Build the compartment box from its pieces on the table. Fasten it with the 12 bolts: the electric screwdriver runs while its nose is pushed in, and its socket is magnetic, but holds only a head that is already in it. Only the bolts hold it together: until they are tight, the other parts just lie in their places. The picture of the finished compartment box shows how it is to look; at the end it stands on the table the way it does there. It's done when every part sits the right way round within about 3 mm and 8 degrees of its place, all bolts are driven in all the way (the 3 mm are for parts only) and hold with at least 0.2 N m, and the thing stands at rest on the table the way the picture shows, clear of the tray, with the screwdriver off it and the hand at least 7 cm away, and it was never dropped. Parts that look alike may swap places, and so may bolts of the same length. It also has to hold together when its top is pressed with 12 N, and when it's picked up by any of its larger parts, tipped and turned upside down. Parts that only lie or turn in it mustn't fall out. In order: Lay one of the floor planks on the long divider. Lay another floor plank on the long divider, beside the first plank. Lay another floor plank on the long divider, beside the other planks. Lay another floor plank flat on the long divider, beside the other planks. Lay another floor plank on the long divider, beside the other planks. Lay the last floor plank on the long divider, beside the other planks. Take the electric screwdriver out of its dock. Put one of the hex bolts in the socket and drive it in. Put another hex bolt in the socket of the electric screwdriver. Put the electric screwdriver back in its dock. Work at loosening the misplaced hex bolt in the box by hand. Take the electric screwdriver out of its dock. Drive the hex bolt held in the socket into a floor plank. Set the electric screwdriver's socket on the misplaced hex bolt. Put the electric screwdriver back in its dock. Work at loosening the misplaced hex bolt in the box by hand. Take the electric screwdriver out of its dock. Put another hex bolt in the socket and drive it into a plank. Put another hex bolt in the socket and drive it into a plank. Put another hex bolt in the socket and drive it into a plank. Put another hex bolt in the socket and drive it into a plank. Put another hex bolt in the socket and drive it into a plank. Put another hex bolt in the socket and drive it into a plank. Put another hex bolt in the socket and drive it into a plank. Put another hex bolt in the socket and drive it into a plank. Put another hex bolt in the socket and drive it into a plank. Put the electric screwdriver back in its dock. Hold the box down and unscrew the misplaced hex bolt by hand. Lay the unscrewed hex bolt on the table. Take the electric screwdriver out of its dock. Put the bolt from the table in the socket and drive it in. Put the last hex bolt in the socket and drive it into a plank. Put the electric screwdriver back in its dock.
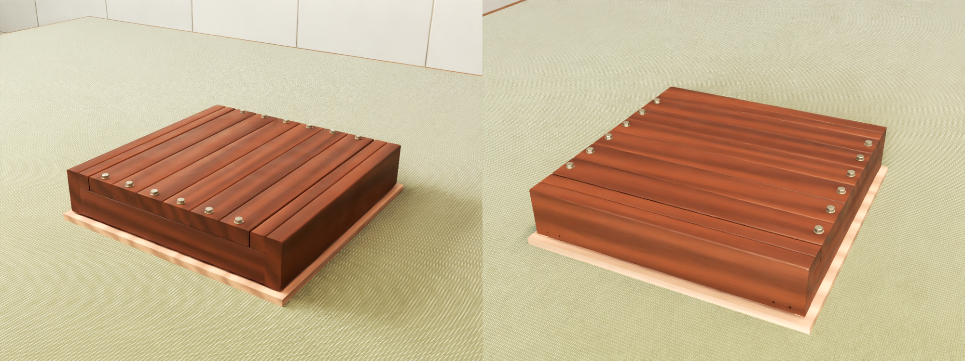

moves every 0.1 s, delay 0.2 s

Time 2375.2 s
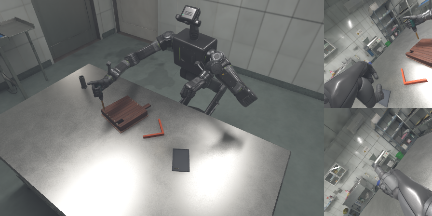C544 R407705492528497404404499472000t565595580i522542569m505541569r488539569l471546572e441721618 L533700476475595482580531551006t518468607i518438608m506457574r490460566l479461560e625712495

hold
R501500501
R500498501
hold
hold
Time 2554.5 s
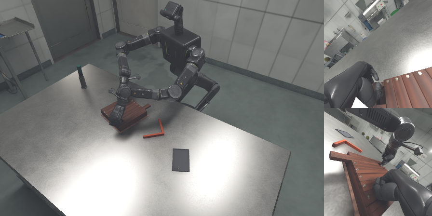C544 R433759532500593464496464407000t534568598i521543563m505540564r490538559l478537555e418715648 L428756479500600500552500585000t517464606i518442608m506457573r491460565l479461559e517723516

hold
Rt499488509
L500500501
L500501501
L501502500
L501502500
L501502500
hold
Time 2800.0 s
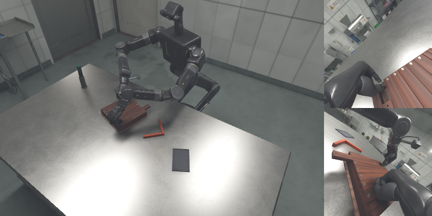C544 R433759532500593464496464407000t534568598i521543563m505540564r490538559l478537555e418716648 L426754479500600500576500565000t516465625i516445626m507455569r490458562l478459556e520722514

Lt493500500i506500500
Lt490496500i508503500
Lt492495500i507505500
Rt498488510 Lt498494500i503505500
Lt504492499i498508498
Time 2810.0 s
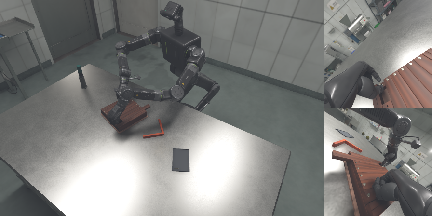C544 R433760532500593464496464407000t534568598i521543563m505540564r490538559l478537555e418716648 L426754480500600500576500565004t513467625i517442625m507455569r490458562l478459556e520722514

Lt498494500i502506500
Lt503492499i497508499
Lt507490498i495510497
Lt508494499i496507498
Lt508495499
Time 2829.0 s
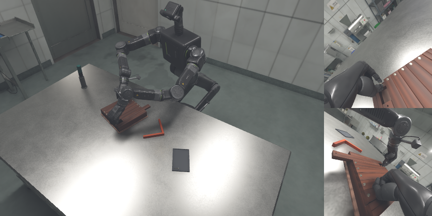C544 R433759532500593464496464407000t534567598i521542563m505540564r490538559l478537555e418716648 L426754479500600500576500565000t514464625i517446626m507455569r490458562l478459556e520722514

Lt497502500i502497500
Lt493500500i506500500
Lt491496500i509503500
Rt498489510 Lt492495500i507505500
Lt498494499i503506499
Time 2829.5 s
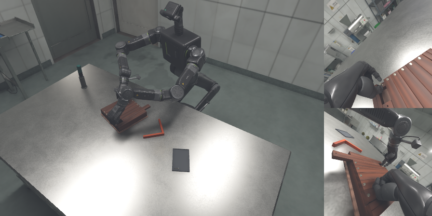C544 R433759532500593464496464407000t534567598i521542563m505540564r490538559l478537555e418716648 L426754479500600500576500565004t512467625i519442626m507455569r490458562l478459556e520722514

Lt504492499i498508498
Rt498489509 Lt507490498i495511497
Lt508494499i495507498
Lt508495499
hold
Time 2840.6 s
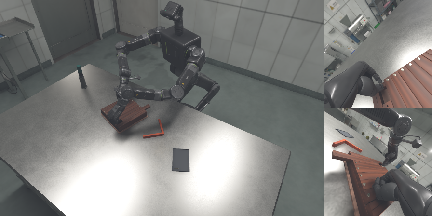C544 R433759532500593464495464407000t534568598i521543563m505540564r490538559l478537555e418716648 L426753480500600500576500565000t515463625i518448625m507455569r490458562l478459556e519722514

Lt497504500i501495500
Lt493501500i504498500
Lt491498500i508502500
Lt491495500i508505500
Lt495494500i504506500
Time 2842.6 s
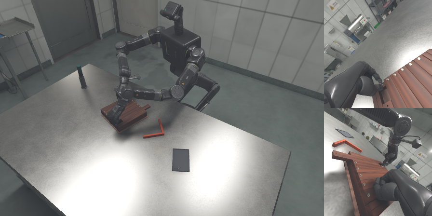C544 R433760532500593464496464407000t534568598i521543563m505540564r490538559l478537555e418716648 L426753480500600500576500565000t513463625i519448625m507455569r490458562l478459556e520722514

Lt496501500i503498500
Lt496499500i504501500
Lt496497500i504503500
Lt498496500i503504500
Lt500494500i499505500
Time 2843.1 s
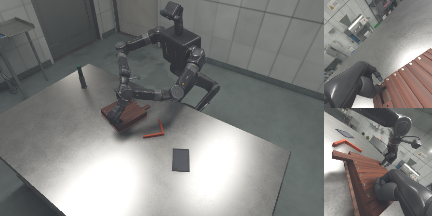C544 R433759532500593464496464407000t534568598i521543563m505540564r490538559l478537555e418716648 L426754479500600500576500565001t507465625i523443625m507455569r490458562l478459556e520722514

Lt504492499i496508498
Lt507490498i495510497
Lt509494499i497506498
hold
Li499503499
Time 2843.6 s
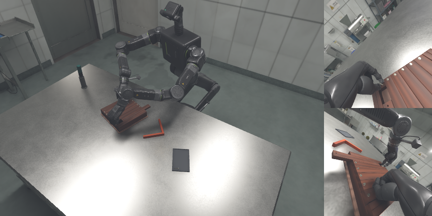C544 R433759532500593464496464407000t534568598i521543563m505540564r490538559l478537555e418716648 L426753479500600500576500565000t508460625i523450624m507455569r490458562l478459556e520722514

hold
Lt506494499
hold
hold
Li498504498
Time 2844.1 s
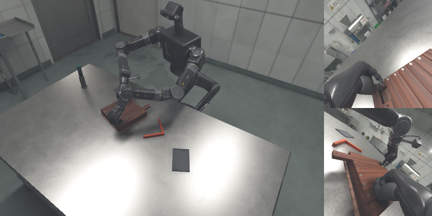C544 R433759532500593464496464407000t534568598i521543563m505540564r490538559l478537555e418716648 L426753480500600500576500565000t511462625i522449625m507455569r490458562l478459556e520722514

hold
Lt503491498i499506498
Lt500495498i502502499
Lt495499499i504498500
Lt495501499i504496500
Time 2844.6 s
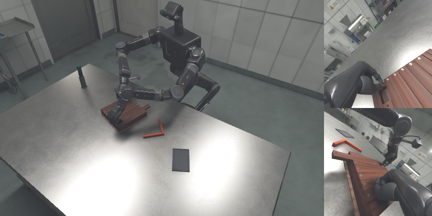C544 R433759532500593464495464407000t534568598i521543563m505540564r490538559l478537555e418716648 L426753480500600500576500565000t511462626i521449625m507455569r490458562l478459556e520722514

Lt498503500i501495501
Lt502505500i497494501
Lt506506500i494494500
Lt507504500i493496500
Lt500499500i500500501m500500501
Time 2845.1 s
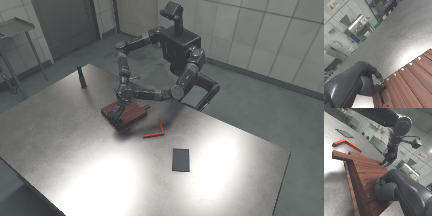C544 R433759532500593464496464407000t534568598i521543563m505540564r490538559l478537555e418716648 L426754479500600500576500565000t507464625i524445625m507455569r490458562l478459556e520722514

Lt502500500i497498501m500501504r500501503l500500501
Lt502500500r500502504l500500502
Lt503499500i497500500m500501503l501501503
Lt502501500i499498500
Rt499487509
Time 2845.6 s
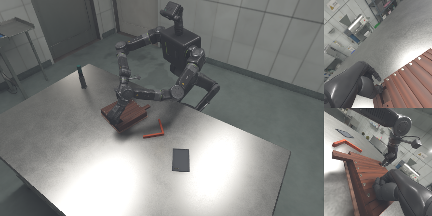C544 R433759532500593464496464407000t534568598i521543563m505540564r490538559l478537555e418716648 L426754479500600500576500565004t513466625i517440626m507456573r491460565l478460557e520722514

hold
hold
hold
hold
Rt498488510
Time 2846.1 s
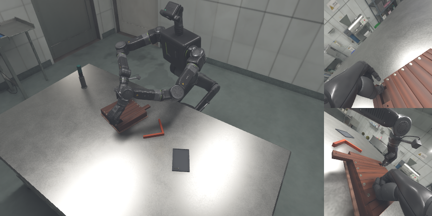C544 R433759532500593464495464407000t534568598i521543563m505540564r490538559l478537555e418716648 L426754479500600500576500565005t515467625i516438626m507456574r491460566l479461559e520722514

hold
hold
hold
hold
hold
hold
hold
Rt498489510
hold
hold
hold
hold
Rt498489509
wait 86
Li500501500
L501500500
L501501500
hold
hold
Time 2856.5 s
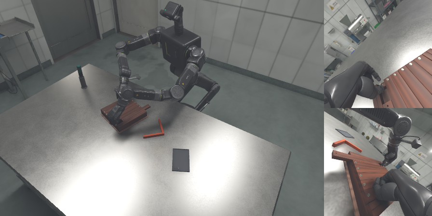C544 R433760532500593464496464407000t534568598i521543563m505540564r490538559l478537555e418716648 L426754479500600500576500565005t515467625i516439626m507456574r491460566l479461559e520722514

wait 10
Rt498488509 Lt500495500i501506500
Lt500494500i501507500
Lt500494499i501508499
Lt500497499i500504499
Lt500493497i500507497m500500499r499499498l500500499
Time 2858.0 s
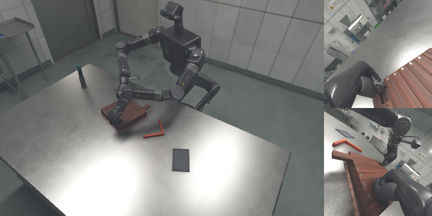C544 R433759532500593464496464407000t534568598i521543563m505540564r490538559l478537555e418716648 L426754479500600500576500565001t515465625i516442626m507456574r491460566l479461559e520722514

Lt500491497i501509496m500500497r500500497l500500497
L500499500t501491497r500500497
Lt501491497m500500497r500500497l501500498
Lm500500497r500500497l501499498
Lm500500497r500500497l500500498
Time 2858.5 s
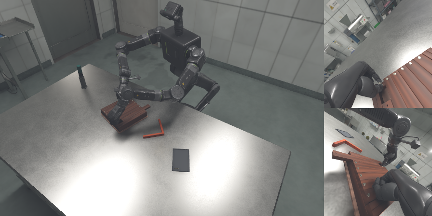C544 R433760532500593464496464407000t534568598i521543563m505540564r490538559l478537555e418716648 L426754479500600500576500565000t515463624i516446625m507456571r490460563l479460557e520722514

Rt498489509 Lm500500497r500500497l500500498
Lm500500497r500500497l500500498
Lm500500497l500499498
Lm500500497r500499498l500499498
Lm500500497
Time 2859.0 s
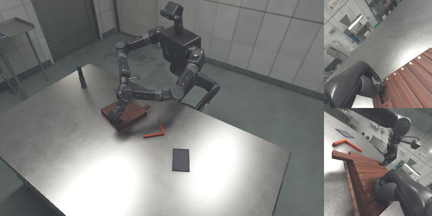C544 R433759532500593464496464407000t534568598i521543563m505540564r490538559l478537555e418716648 L426754479500600500576500565000t515463624i516446625m507456567r490460559l479460554e520722514

Lm500499498l500499499
Lr499499499l500499499
hold
Lr499498499
hold
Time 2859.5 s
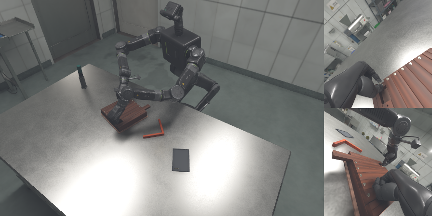C544 R433760532500593464496464407000t534568598i521543563m505540564r490538559l478537555e418716648 L426754479500600500576500565000t515463624i516446625m507455563r491459557l478459551e520722514

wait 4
Lt500500499i500500499m500500502r500500501l500500501
Lt499505500i500495500r500501502l500501502
Lt497504500i502496500m500500503r500501503
Lt494501500i505498500l501501502
Lt492497500i508502500m500500502r500500502
Rt498489510 Lt493495500i508505500m500500502l501500502
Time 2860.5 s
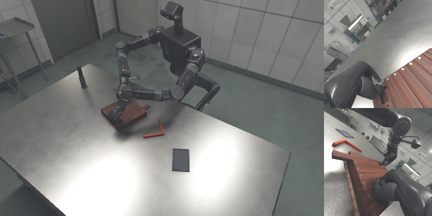C544 R433759532500593464496464407000t534568598i521543563m505540564r490538559l478537555e418716648 L426754479500600500576500565003t514467624i517442625m507455565r490459558l478459553e520722514

Lt497494500i503506500r500500501
Lt502493500i498507499r500500501
Lt506490498i495510497m500500501
Lt507491498i495510497r500500501
Lt508495499i497505499
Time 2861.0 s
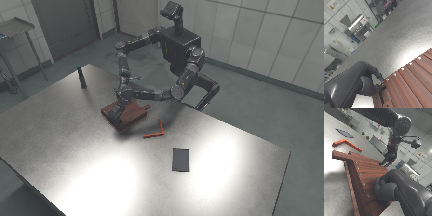C544 R433760532500593464496464407000t534568599i521543563m505540564r490538559l478537555e418716648 L426754479500600500576500565000t507461625i525447625m507455568r490459561l479459555e520722514

Li498505498l500500501
Rt498488509 Lt508494498m500500501
Li498506497
Lt507492497i498507497
hold
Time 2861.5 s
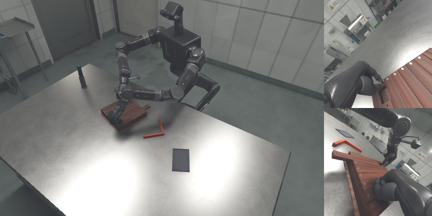C544 R433760532500593464496464407000t534568598i521543563m505540564r490538559l478537555e418716648 L426754479500600500576500565000t511462625i521448626m507455569r490459561l479459556e520722514

Lt506491497i499508497
Lr500500501
hold
Lt500502500i499497500
Lt500505500i499494500
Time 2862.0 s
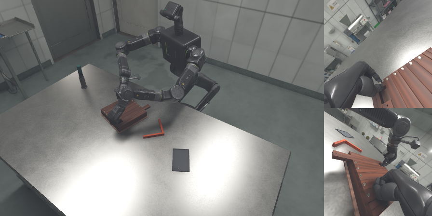C544 R433759532500593464496464407000t534568598i521543563m505540564r490538559l478537555e418716648 L426754479500600500576500565000t515463625i517447626m507455570r490459562l478459556e520722514

Lt499504499i501495499
Lt495502499i504498499
Lt492498500i507502500
Lt491496500i508504501
Lt494494500i505505500
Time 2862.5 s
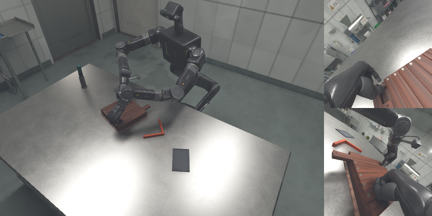C544 R433759532500593464496464407000t534568598i521543563m505540564r490538559l478537555e418716648 L426754479500600500576500565004t514467624i518442625m507455570r490459562l478459556e520722514

Lt500493499i500506499
Lt505491499i497509498
Lt507490498i495511497
Lt508495499i497506498
hold
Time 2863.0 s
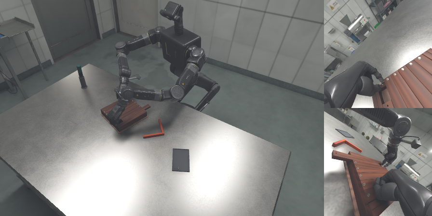C544 R433760532500593464496464407000t534568598i521543563m505540564r490538559l478537555e418716648 L426754479500600500576500565000t508460624i524449625m507455570r490459562l478459556e520722514

Lt508494498i498505498
hold
Lt507492497i498506497
Li498507497
Lt506491497i498507497
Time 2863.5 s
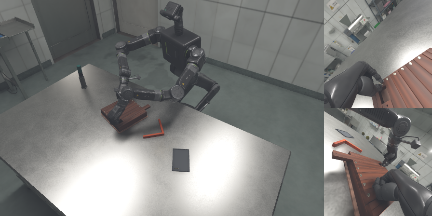C544 R433760532500593464496464407000t534568598i521543563m505540564r490538559l478537555e418716648 L426754480500600500576500565000t511462625i521448626m507455570r490459562l478459556e520722514

Lt505490497
Li500508497
Lt500501499i499498500
Lt499504500i499495500
Lt498505500i499495500
